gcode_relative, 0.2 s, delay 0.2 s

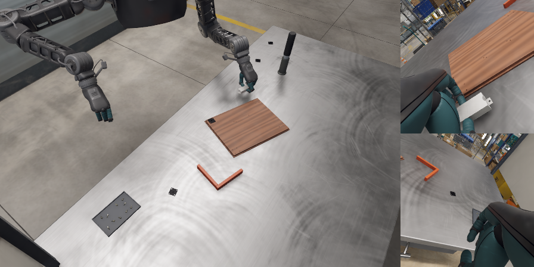R 469 -331 173, 0 0 -100, 99 17 0, 7, tips 17 31 107, 18 63 108, 6 43 74, -10 41 66. L 391 339 30, 0 0 -100, -98 -19 0, 11, tips 17 -29 107, 18 -65 107, 6 -45 63, -10 -43 56. Base. Camera 1297 -287 962, -60 25 -76, 38 92 0

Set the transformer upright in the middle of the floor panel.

T2 G91 G1 X31.4 Y-19.6 Z-0.2 A0.1 B0.1 C-0.8 S0.0
